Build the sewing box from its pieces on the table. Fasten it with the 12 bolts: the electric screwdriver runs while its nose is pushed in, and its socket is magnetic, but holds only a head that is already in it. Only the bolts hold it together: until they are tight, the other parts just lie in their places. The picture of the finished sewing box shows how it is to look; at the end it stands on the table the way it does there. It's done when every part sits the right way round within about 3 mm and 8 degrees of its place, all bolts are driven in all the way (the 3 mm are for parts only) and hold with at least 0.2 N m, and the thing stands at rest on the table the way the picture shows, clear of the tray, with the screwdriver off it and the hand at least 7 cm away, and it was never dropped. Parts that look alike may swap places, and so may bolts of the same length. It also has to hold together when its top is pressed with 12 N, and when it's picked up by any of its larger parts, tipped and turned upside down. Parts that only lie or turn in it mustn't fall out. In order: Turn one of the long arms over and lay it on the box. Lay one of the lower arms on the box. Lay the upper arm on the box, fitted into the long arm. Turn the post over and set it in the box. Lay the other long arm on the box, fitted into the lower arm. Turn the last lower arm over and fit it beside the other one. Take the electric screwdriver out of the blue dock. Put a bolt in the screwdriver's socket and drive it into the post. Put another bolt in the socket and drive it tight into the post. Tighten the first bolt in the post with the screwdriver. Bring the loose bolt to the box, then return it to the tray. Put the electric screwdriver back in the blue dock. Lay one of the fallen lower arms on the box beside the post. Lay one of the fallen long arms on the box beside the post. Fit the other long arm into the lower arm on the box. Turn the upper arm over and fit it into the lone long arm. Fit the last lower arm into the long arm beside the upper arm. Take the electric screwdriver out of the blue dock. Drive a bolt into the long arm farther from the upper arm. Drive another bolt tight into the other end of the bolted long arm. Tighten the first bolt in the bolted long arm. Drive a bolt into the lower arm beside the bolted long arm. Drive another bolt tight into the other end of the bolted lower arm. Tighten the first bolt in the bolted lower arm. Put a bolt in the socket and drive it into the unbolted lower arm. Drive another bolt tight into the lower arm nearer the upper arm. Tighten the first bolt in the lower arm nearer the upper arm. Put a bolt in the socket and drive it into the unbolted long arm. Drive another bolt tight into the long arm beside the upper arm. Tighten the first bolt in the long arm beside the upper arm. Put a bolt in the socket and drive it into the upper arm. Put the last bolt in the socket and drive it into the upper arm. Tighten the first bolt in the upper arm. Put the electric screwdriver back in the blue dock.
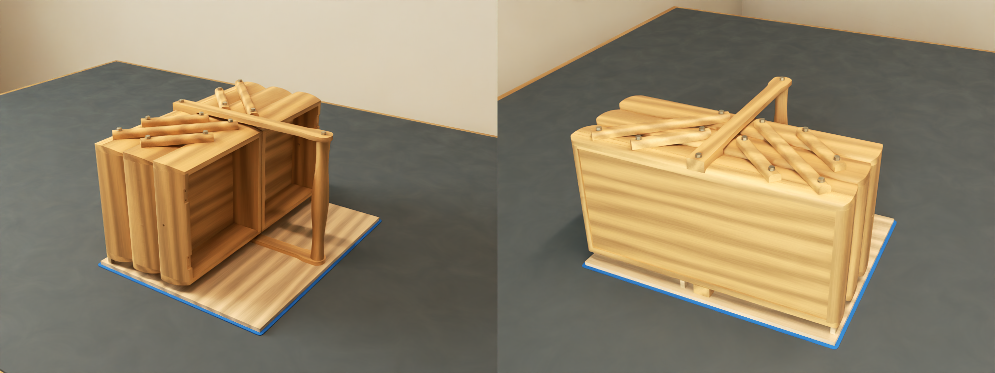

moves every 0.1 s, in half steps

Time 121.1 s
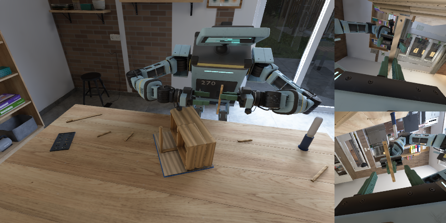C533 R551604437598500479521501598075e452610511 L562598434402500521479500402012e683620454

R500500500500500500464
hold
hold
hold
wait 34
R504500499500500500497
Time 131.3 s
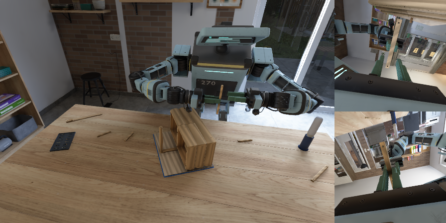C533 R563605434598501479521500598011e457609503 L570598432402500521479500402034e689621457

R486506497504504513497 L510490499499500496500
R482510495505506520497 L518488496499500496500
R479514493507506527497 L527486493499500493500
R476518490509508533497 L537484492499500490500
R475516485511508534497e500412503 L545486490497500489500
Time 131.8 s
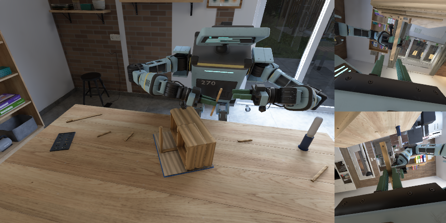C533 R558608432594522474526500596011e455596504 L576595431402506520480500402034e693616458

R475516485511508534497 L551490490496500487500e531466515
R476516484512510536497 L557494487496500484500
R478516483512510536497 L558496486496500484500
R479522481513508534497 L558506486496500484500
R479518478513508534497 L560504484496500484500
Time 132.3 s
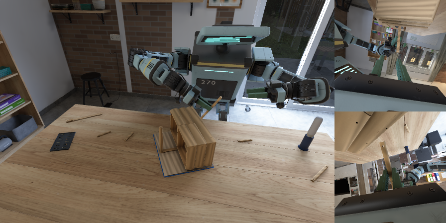C533 R552613427580553471534500594011e460574503 L592593428404520520480500402034e701608463

R479518478513510534505 L558506486497502486500
R479516481513510534500 L558508486497502486500
R481518483515508533500e540460481 L558510486496500484500
R482518481515508533500e540474475 L558510486496500484500e522482517
R482520481515508533500e540482472 L558512488496500484500
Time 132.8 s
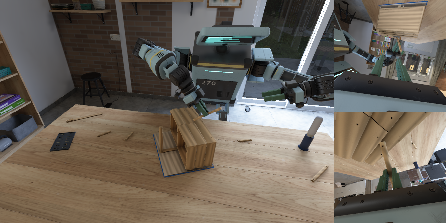C533 R546618422557578474542500591011e471562498 L608596425408534520479500402034e707604468

R482518481515510533500e542484471 L558512488496500484500
R482520484516510531500e543492467 L560514487497500486500
R483522486518508530500e545498466 L558514486497500486500
R483522486519508531500 L558514486496500484500
R485522487519510531500 L558514486496500484500
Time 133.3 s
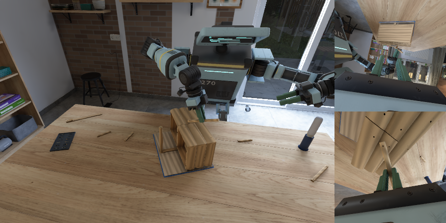C533 R541624417529594484549500587011e483559489 L624599421414547518479500402034e711601472

R485522490518510530500e553502466 L558512486496500484500
R486524491516508529500e547516466 L554510487496500487500
R487524493515506524500 L543508490497500489500
R490524496514506520500 L536508491499500490500
R493518498508504514500 L526504495499500493500
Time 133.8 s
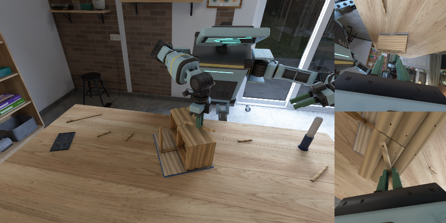C533 R538630415503600498556500583011e496562481 L638602418420557517479500402034e712600474

R496516499 L516502496499500496500
R499508499501500501500 L507502499
hold
hold
hold
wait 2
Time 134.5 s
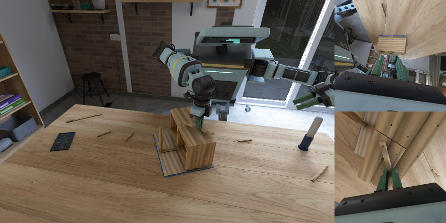C533 R537632415500600500556500583011e498563480 L640602418421559517479500402034e713599474

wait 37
R499502501
R497504500
R497506497
R496508496
R497508497
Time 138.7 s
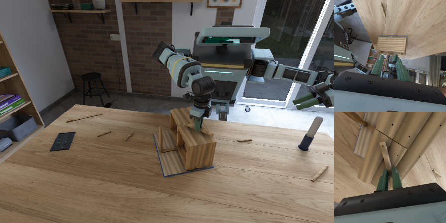C533 R537633415500600500556500583011e498564480 L640602418421559517479500402034e713599474

R497508497
R497508497
R497508497
R500508497501500501500
R501506499
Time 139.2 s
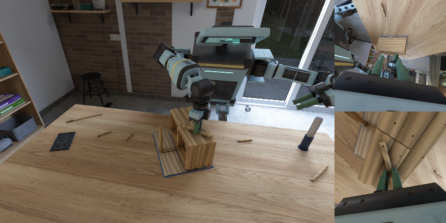C533 R536636414500600500556500583011e498565479 L640602418421559517479500402034e713599474

R500506500
R500504500
R500504500
R500506500
hold
R500500500
hold
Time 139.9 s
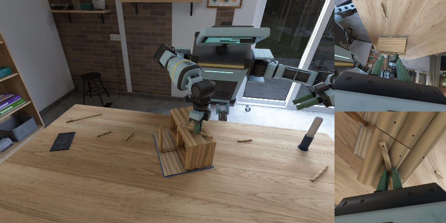C533 R536636414500600500556500583011e498566479 L640603418421559517479500402034e713599474

hold
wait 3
R500500500500500500515
R500500500500500500509
hold
hold
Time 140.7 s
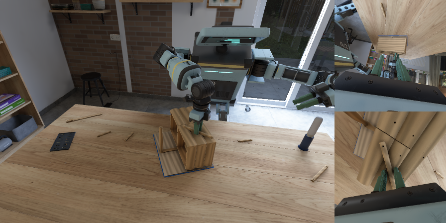C533 R536636414500600500556500583020e498566479 L640602418421559517479500402034e713599474

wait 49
R500498500
R500492500
R496482501500502500500
R490474504500504500500
R476468509500510500500
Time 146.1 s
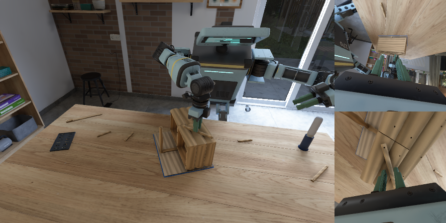C533 R534631415500600500560500580020e496563481 L640602418421559517479500402034e713599474

R456468518500518500500e460486525
R434474527500526500500
R417482532500532500500e427498540
R409488535500536500505e421510545
R407494536500538500500
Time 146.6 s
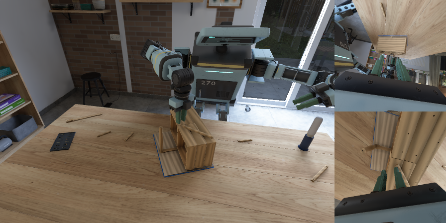C533 R514626422500600500579500562025e481562489 L640603418421559517479500402034e713599474

R407496539500538500500e431510550
R409496538500538500500e431522550
R409504538501536501503
R406506538501536501500
R407504536500536500503e449518551
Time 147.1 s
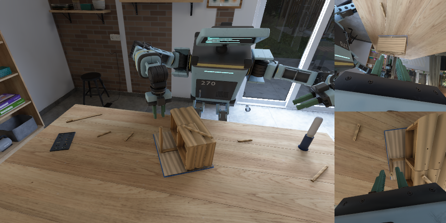C533 R488626432500600499595501530031e464566503 L640602418421559517479500402034e713600474

R406508538501538499500
R405514536500538500503
R407518536501538501500
R407520536501538501503e464534546
R407522536500536500500
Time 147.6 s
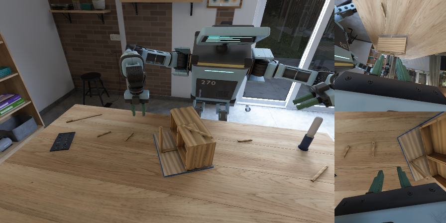C533 R462630441500600500600500494037e452573516 L640602418421559516480500402034e713599475

R407526536500536500500
R412530535501538501500
R413532536501538501500
R414534535499536501500
R413540534499536501505
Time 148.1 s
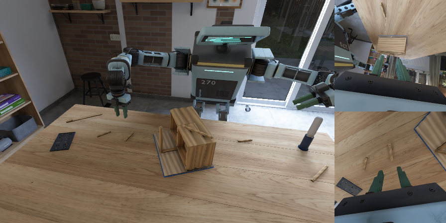C533 R438639451500600500592500460037e446581527 L640602418421559517479500402034e713599475

R417546532500538500500
R420550530500538500500
R424554531500536500497
R429560530500536500500
R432566527500536503500
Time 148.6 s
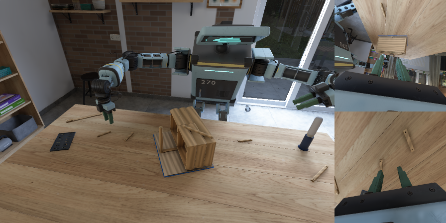C533 R417654459500600500572500431039e444588530 L640602418421559516480500402034e713599475

R440568524500534503500
R454562519500528500500
R469550514500522500500
R481534507499512501500
R491518503499506501500
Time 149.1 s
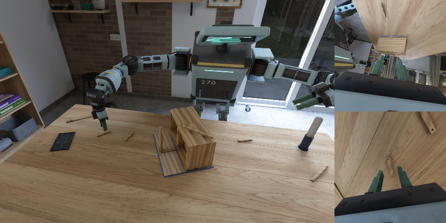C533 R407668463500600500557500418039e444594528 L640602418421559517479500402034e713599475

R497506500
hold
hold
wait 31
R500502500500500500495
R500510500
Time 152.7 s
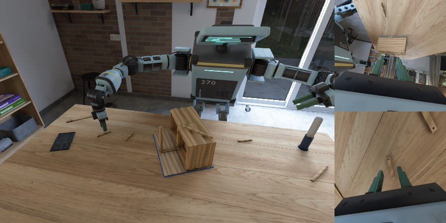C533 R407668462500600500556500417034e444594527 L640602418421559517479500402034e713599475

R500520500500500500495
R503530500
R501536499500500500495
R500532500
R500522500
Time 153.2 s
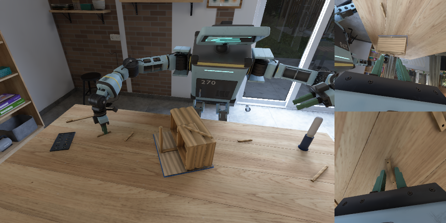C533 R407676462500600500556500417024e444597526 L640602418421559517479500402034e713599475

R500514500
R500508500
hold
R500502500500500500503
R500500500500500500495
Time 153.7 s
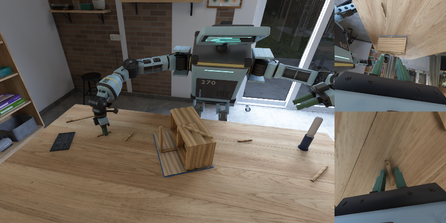C533 R407678462500600500556500417027e445598525 L640602418421559517479500402034e713599475

R500500500500500500495
hold
hold
R500500500500500500495
hold
